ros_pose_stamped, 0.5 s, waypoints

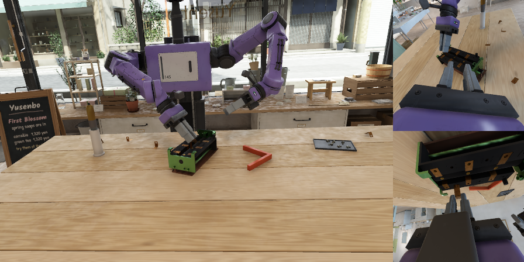R 663 98 121, 25 61 -75, -92 39 1, 14. L 534 236 176, 36 -85 -39, -89 -19 -41, 26. Base. Camera 1550 196 475, -93 -8 -35, -6 100 -6
right_pose: {position: {x: 0.6633, y: 0.0979, z: 0.1213}, orientation: {x: -0.518, y: 0.780, z: 0.197, w: 0.291}}
right_gripper: {position: 0.0136}
left_pose: {position: {x: 0.5337, y: 0.2357, z: 0.1763}, orientation: {x: 0.573, y: -0.608, z: 0.516, w: 0.191}}
left_gripper: {position: 0.0264}
base: {forward: 0.0000, left: 0.0000, turn_left: 0.000}

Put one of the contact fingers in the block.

right_pose: {position: {x: 0.6634, y: 0.0976, z: 0.1164}, orientation: {x: -0.518, y: 0.779, z: 0.196, w: 0.292}}
right_gripper: {position: 0.0109}
left_pose: {position: {x: 0.5337, y: 0.2358, z: 0.1762}, orientation: {x: 0.572, y: -0.608, z: 0.516, w: 0.191}}
